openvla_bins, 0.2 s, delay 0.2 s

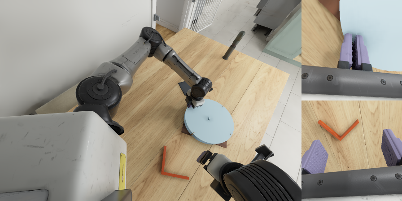R 199 212 346, 13 38 92, 70 62 -35, 94. L 241 25 698, 0 50 87, 31 82 -47, 5. Base. Camera 680, 0 -50 -87

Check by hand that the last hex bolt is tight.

128 128 128 128 128 128 255 128 128 128 128 128 128 43 128 128 128
